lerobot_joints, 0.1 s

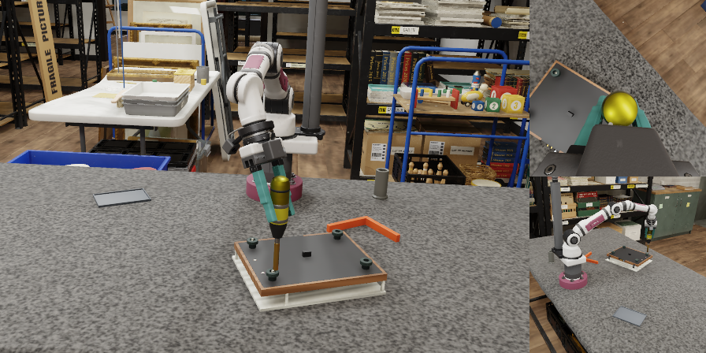R joints 6 55 47 3 75 -80, 615 24 196, 32 32 -89, 72 -70 0, 36. Camera 1596 27 608, -94 -3 -33, -5 100 4
{"j1.pos": 5.9, "j2.pos": 54.6, "j3.pos": 47.0, "j4.pos": 3.1, "j5.pos": 74.6, "j6.pos": -80.5, "grip.pos": 45}

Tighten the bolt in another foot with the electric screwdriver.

{"j1.pos": 6.1, "j2.pos": 54.2, "j3.pos": 47.7, "j4.pos": 3.3, "j5.pos": 74.3, "j6.pos": -80.7, "grip.pos": 0}
